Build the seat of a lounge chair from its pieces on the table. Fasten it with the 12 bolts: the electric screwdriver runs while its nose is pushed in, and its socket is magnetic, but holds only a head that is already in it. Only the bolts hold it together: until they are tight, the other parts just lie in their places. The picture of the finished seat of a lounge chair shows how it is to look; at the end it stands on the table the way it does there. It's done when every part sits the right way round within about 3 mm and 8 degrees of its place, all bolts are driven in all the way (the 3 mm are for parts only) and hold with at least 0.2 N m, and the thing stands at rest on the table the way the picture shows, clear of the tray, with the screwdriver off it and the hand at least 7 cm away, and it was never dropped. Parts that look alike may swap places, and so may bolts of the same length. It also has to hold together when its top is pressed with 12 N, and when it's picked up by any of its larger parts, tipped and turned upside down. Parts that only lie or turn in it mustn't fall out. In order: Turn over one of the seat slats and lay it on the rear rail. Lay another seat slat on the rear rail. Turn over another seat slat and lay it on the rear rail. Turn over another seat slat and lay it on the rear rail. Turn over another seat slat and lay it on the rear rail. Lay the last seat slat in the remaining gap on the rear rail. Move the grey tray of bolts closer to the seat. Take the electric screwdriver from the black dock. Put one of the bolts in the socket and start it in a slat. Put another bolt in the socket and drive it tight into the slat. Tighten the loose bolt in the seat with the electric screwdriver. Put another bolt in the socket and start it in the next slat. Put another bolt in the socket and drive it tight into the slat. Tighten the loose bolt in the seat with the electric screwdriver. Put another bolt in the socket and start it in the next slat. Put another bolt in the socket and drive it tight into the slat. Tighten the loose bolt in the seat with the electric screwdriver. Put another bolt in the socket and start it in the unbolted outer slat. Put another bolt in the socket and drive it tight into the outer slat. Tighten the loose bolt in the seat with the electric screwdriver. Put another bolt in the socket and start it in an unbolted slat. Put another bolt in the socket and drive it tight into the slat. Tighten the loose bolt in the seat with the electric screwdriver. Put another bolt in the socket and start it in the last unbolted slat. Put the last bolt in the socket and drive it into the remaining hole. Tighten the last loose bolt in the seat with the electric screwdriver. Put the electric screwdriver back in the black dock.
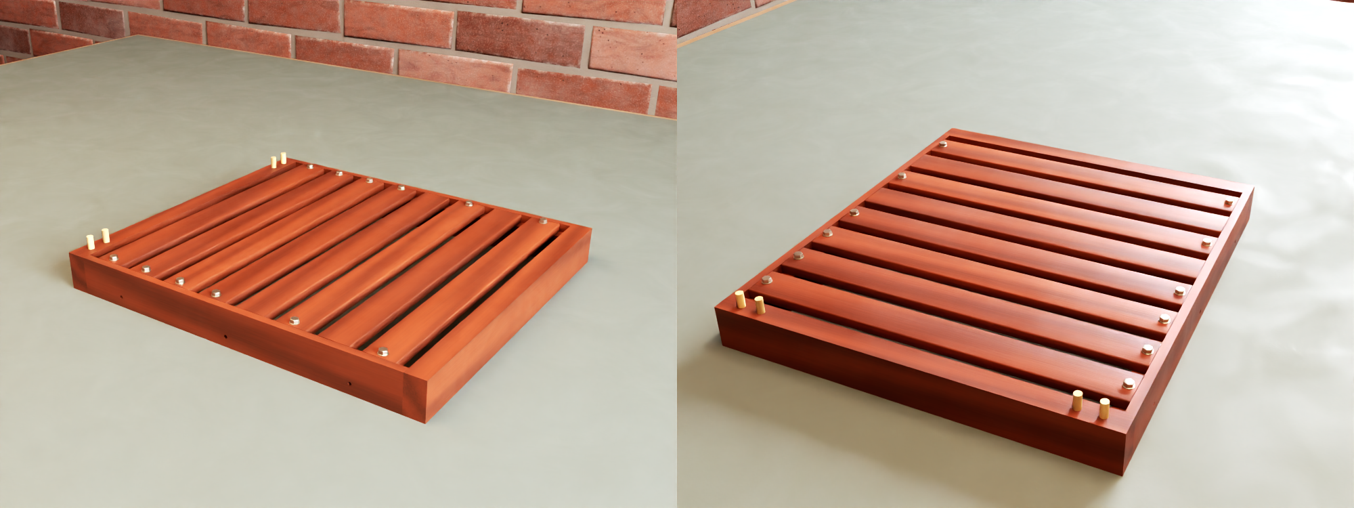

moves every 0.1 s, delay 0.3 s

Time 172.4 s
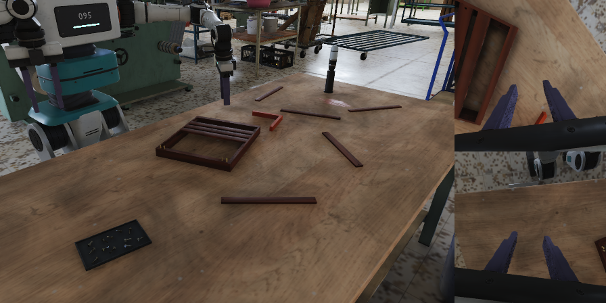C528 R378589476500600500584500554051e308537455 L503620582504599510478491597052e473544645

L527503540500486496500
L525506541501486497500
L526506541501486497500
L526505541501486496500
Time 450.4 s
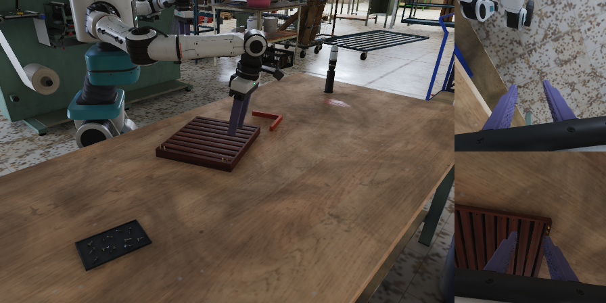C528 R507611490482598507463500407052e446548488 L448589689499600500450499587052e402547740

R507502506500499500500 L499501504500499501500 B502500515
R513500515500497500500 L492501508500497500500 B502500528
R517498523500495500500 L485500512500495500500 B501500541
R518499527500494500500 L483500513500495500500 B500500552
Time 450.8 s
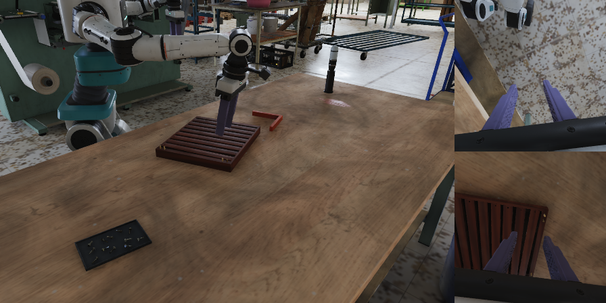C528 R501611490483598507464500407052e437548486 L440589689499600501449499586052e392547739

R517500527499494500500 L484500511500495500500 B500500561
R514500524499496500500 L484500509500495500500 B500500568
R510500521500497500500 L486500507499496500500 B499500572
R506500516500497499500 L490500504499497500500 B499500574
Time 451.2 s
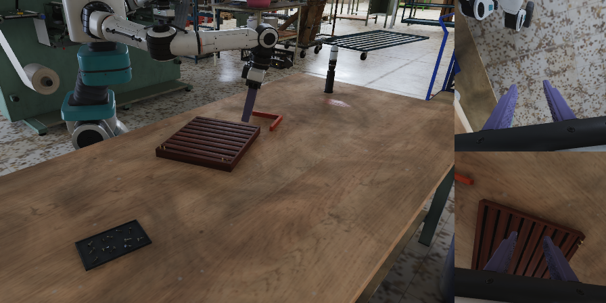C528 R522611520481598504484501401052e458548502 L422589702499600501433499574052e369546742

R503500509500498499500 L494500502 B500500574
Le498496499 B500500570
R500500496 L502500500 B500500564
R498500488500502500500 L507499498501502500500 B500500556
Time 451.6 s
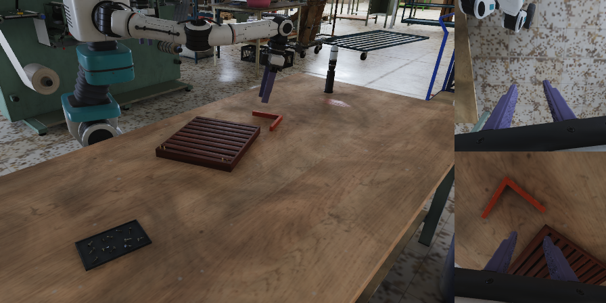C528 R537610559481598499508501400052e481548533 L396589712499600500417500555052e330543738

R498500482500503500500 L511500498500503501500 B500500547
R499501477500504500500 L515500498500504501500 B500500535
R499500472500505500500 L518500498500505500500 B500500522
R498500467501505500500 L521500498500505500500
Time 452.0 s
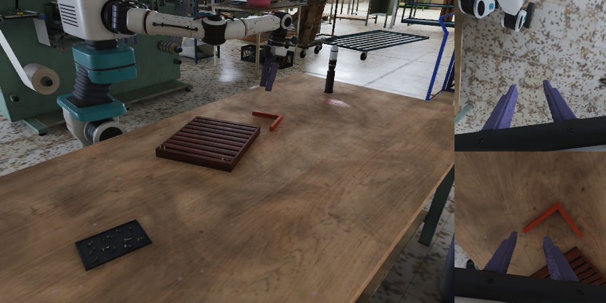C528 R543610595481598495528500404052e492548556 L374589716500600500407500538052e305543728

R498500467501505500500 L521500499500505500500
R498500473500505500500 L517500498500504500500
R498500485 L510500499500503500500
R499500494500501500500 L504500500
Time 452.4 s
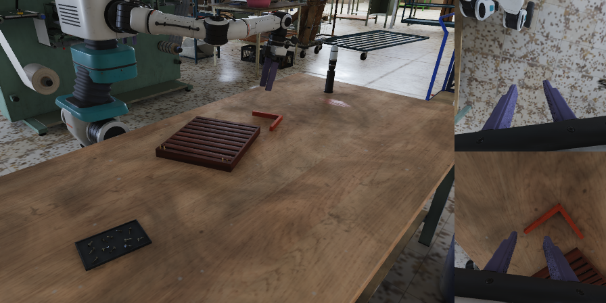C528 R543610592482598495527500404052e494548555 L376589716499600499408499539052e305545727

hold
hold
hold
R500500499 L501500500
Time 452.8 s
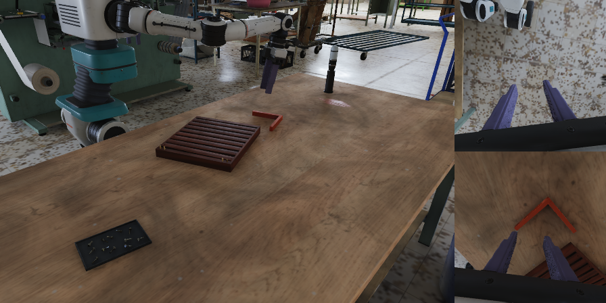C528 R542611586482598496523500403052e492548547 L380589715499600499409499543052e311547729

hold
R500500500 L500500500
hold
hold
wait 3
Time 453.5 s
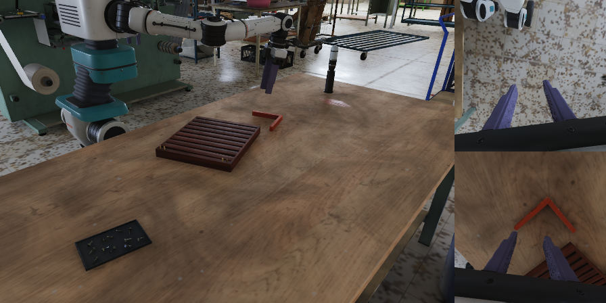C528 R542611585482598496523500403052e492548547 L380589715499600499409499542052e311547729

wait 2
B498500500
B493500500
B484500499
B475500499
R499499498 B466500499
B458500499
L500500499 B451500498
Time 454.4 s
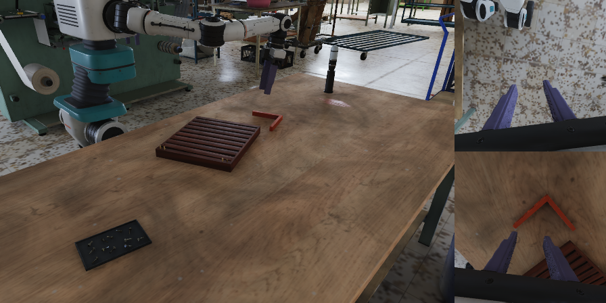C528 R540611583482598496523500403052e490548545 L378589713499600499409499543052e309547727

R499500498 L501499499 B446500498
B441500497
R500500499 B436500497
B433500498
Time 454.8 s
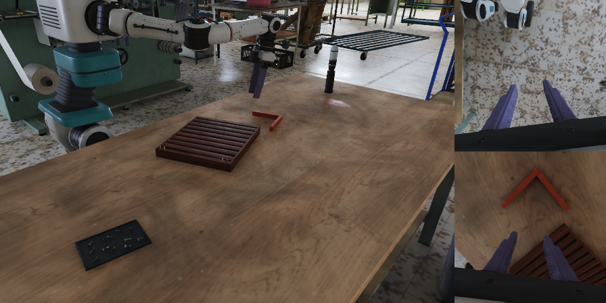C528 R529611572482598496522500403052e477547532 L368589703499600499410499543052e297547715

L499500500 B432500498
B431501497
B431501497
B433500498
